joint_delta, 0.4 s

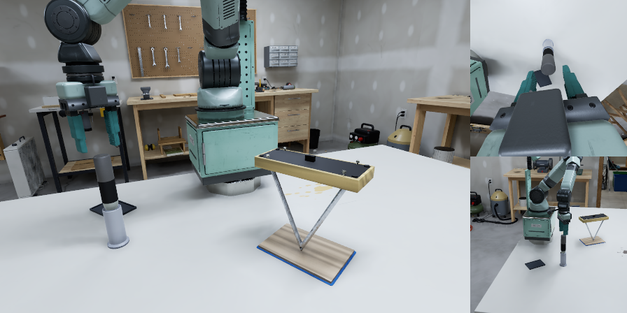R joints 6 40 -66 121 -131 -51 50, 221 -358 243, 0 0 -100, 49 -87 0, 55. Camera 816 -258 370, -91 30 -30, 33 94 -4

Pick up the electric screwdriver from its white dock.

R558555589519594567434495
